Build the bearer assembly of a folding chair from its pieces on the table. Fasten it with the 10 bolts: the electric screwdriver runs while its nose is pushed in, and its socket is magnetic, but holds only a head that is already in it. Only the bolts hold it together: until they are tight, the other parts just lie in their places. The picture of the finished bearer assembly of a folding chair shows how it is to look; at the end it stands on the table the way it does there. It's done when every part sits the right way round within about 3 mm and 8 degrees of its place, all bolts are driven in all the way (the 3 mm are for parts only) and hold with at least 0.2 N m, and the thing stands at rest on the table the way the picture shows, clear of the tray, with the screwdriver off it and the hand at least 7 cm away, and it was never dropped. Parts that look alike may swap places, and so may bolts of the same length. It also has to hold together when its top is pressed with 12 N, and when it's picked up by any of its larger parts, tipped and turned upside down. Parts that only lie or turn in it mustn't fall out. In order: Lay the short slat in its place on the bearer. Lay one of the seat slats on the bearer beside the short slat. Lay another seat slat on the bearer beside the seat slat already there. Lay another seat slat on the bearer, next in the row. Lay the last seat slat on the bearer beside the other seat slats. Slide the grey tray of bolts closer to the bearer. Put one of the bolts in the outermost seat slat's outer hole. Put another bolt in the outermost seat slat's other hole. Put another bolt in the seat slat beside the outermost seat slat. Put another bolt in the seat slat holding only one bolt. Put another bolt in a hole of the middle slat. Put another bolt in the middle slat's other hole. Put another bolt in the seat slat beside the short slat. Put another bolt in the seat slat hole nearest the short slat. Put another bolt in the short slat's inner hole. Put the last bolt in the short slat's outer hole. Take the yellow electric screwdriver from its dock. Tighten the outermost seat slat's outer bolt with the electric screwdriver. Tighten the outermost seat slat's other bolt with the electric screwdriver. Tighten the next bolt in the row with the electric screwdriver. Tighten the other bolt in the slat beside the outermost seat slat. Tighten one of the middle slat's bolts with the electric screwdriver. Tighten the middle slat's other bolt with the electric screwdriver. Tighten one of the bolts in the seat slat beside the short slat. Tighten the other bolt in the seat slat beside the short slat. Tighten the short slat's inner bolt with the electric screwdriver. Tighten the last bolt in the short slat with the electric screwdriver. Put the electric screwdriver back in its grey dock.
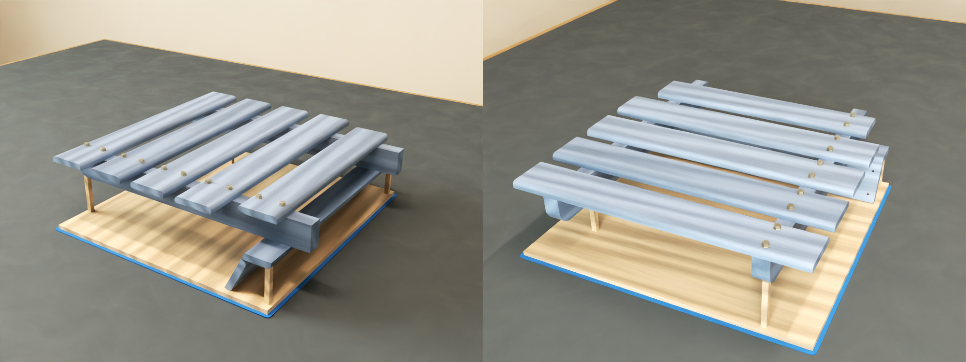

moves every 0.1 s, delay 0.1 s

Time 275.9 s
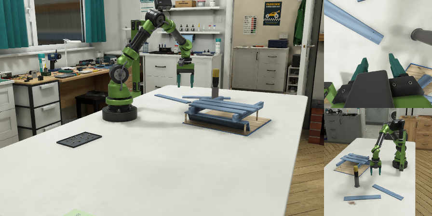C514 R532588711501600498600499494062e495496655

R478523542500470500500
R478523541501471500500
R478523540501472500500
R480521537501474500500
R484518529500479500500e510523519
